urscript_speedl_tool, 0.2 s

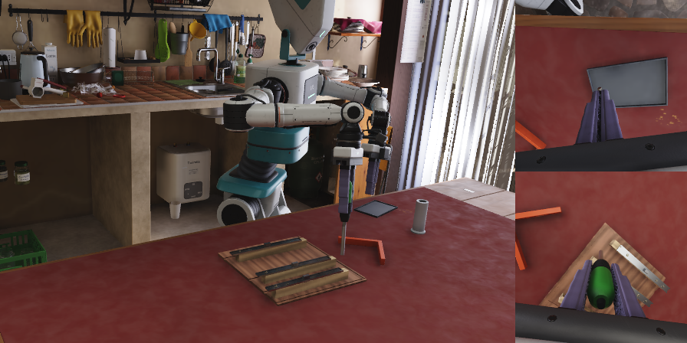R 267 525 1414, 0 97 -24, -44 -21 -87, 30. L 435 628 1878, -9 96 -25, 69 24 68, 2. Base. Camera 702, 2 29 96, 100 -5 0

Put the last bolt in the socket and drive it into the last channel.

speedl(in_tool([0.104, -0.151, -0.047, 0.19, 0.08, -0.40]), a=5) # right
rq_move(214) # right
speedl(in_tool([0.000, 0.016, -0.007, 0.32, -0.13, -0.61]), a=5) # left
rq_move(255) # left
set_base([0.000, 0.000, 0.00])
